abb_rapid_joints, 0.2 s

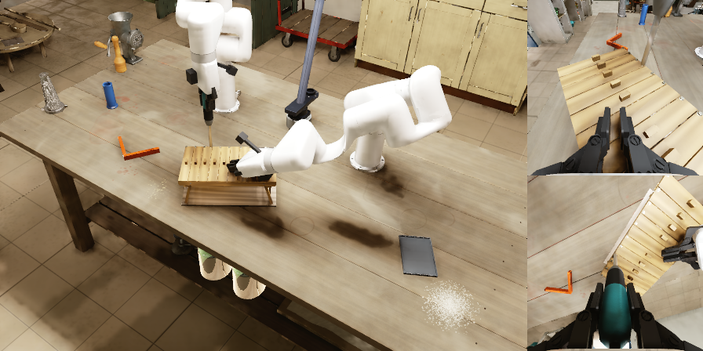R joints 23 -8 8 114 1 74 -124, 429 -96 299, 0 0 -100, 41 91 0, 31. L joints -61 54 81 139 26 15 -104, 486 53 140, 6 -87 -49, -100 -6 0, 12. Camera 1419 793 1126, -63 -42 -65, -56 83 0
T_ROB_R: MoveAbsJ [23.3,-8.3,8.5,114.2,1.4,73.9,-124.5], vmax, fine, tool0;
T_ROB_R: g_MoveTo 31.2;
T_ROB_L: MoveAbsJ [-60.6,53.8,81.0,138.8,25.7,14.6,-103.9], vmax, fine, tool0;
T_ROB_L: g_MoveTo 12.0;

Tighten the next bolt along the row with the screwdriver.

T_ROB_R: MoveAbsJ [23.3,-8.1,8.5,114.5,1.3,73.7,-124.4], vmax, fine, tool0;
T_ROB_R: g_MoveTo 0.3;
T_ROB_L: MoveAbsJ [-60.2,53.6,80.4,138.9,25.7,14.5,-103.8], vmax, fine, tool0;
T_ROB_L: g_MoveTo 12.1;
